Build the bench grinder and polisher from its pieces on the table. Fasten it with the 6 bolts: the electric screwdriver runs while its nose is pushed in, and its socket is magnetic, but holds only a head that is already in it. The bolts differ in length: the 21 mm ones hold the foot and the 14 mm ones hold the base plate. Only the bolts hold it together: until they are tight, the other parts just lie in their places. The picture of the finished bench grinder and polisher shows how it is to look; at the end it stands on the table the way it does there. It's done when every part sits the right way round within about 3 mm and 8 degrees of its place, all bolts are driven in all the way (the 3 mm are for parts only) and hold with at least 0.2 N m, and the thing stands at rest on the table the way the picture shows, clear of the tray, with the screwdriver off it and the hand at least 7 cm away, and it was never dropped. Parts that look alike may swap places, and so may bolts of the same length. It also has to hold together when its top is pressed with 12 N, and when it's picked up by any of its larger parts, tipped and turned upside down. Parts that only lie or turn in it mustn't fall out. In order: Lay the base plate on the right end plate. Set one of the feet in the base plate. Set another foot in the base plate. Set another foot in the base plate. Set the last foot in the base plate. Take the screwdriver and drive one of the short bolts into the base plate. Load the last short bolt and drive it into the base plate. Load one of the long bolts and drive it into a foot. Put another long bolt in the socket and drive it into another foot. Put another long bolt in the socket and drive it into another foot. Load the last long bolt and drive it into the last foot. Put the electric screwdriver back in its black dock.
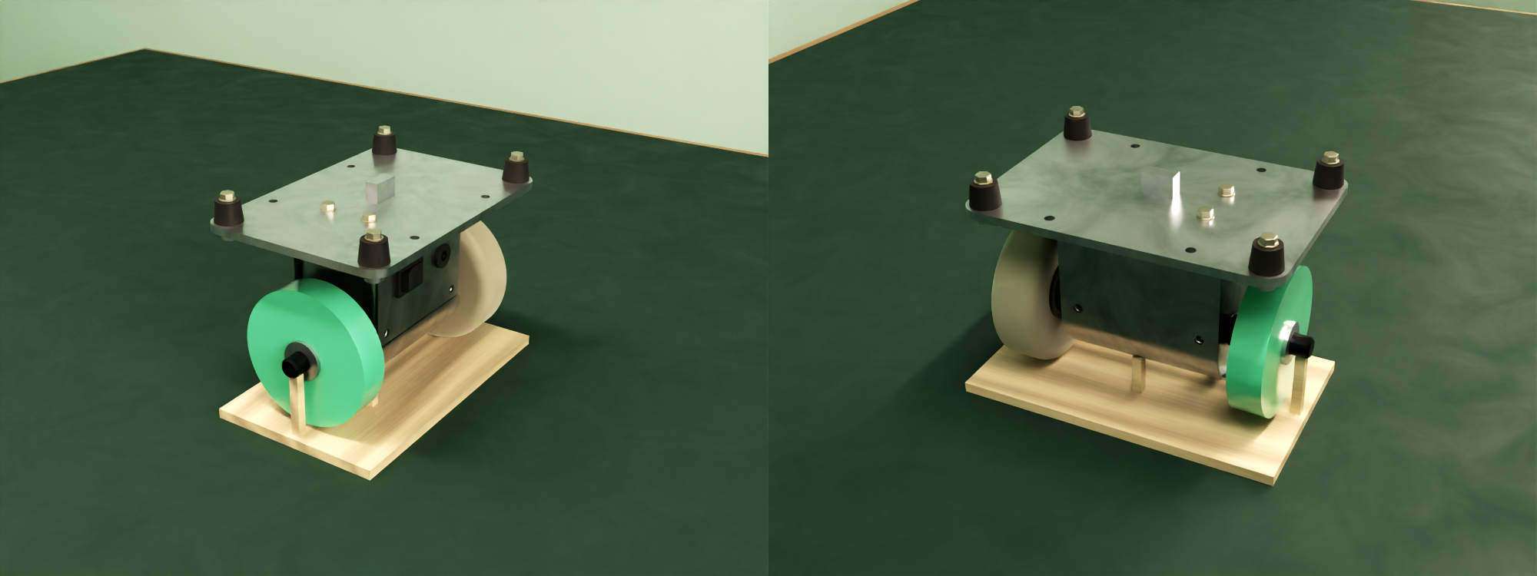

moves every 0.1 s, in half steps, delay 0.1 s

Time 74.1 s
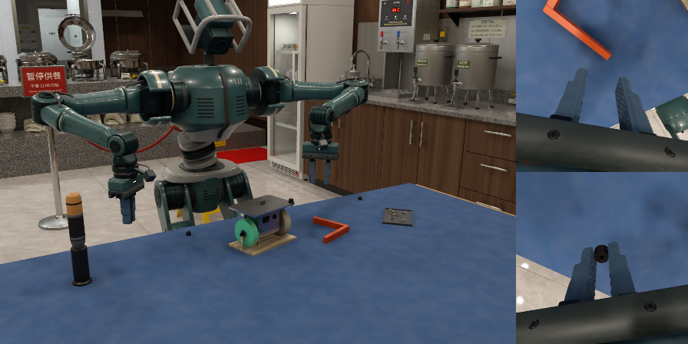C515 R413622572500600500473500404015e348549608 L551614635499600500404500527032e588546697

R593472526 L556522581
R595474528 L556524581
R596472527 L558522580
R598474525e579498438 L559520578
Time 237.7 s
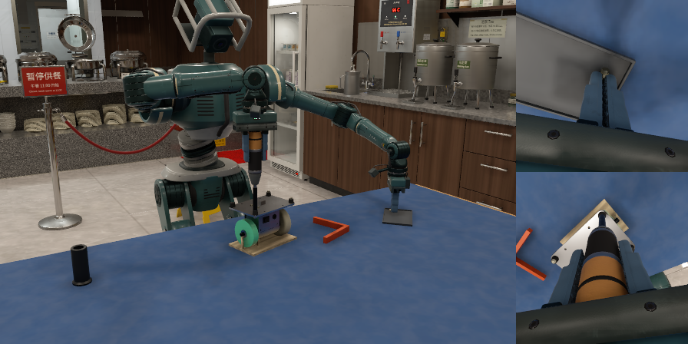C515 R498580574500600500403500474036e424533577 L620648662500600500514500599003e583572724

hold
R500512500
hold
hold
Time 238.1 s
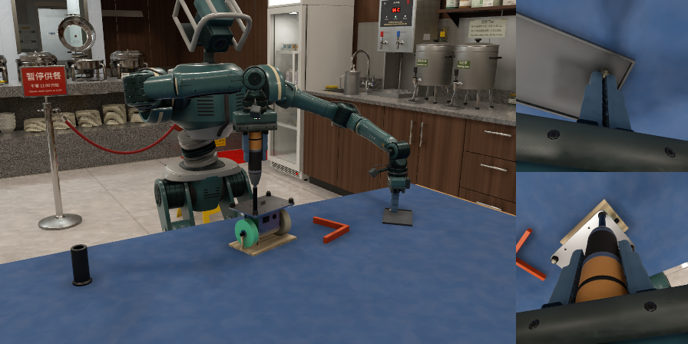C515 R498580574500600500403500474036e424533577 L620648662500600500514500599003e583572724

hold
hold
R500510500
hold
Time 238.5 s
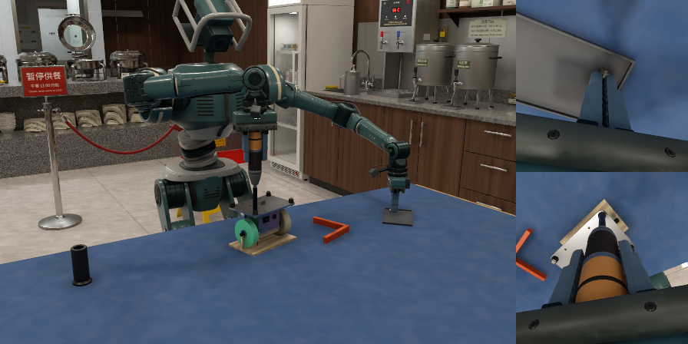C515 R498580574500600500403500474036e424533577 L620648662500600500514500599003e583572724

hold
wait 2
Re505550493
Le501496499
Re499520499
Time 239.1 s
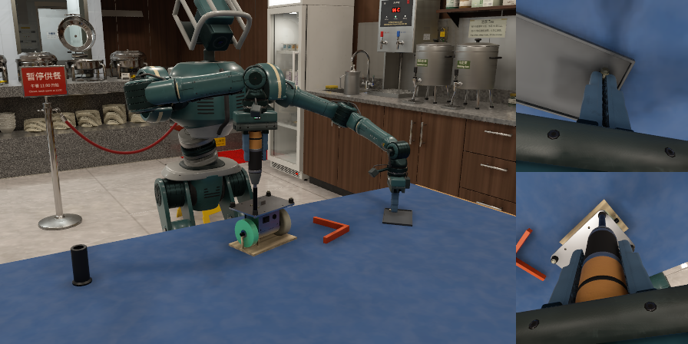C515 R498580574500600499403499474036e424537576 L620648662500600500514500599003e583571723

hold
hold
hold
hold
hold
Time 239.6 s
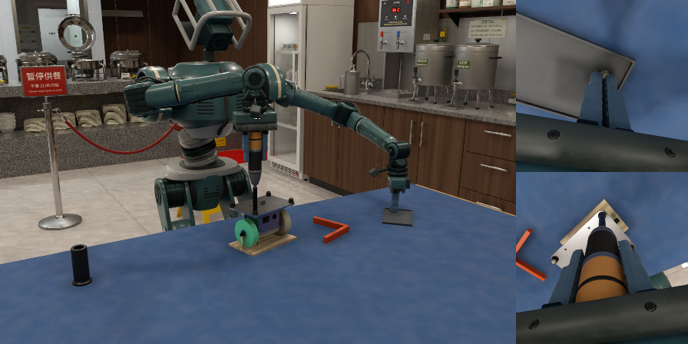C515 R498580574500600500403500475036e424538576 L620648661500600500514500599003e583571723

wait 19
L500498500
R500506500 L496490498500498503500
R500502500 L488478492497496505500
R500498500 L478466485494494511500
R500490500 L462456478490492519500
